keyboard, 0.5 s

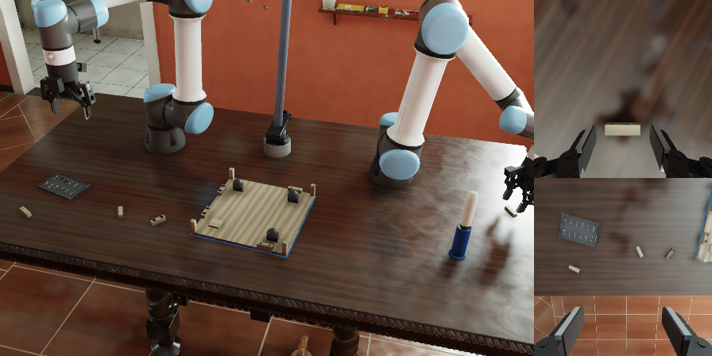R -532 708 1362, 0 100 0, 97 0 -25, 85. L 777 1027 1395, -27 96 -7, -26 0 97, 62. Camera 1075, 0 56 83, 100 -1 0

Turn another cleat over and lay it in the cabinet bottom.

L> d9 r2 w2 k5 j20
